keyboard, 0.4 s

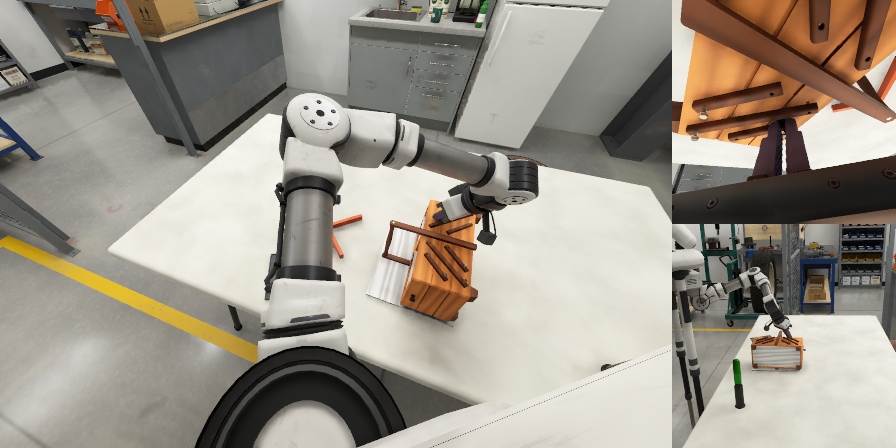R 273 486 452, -19 87 46, -92 0 -39, 6. Base. Head -16 49. Camera 657, 0 76 66, 100 0 0

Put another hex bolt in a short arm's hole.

> z5
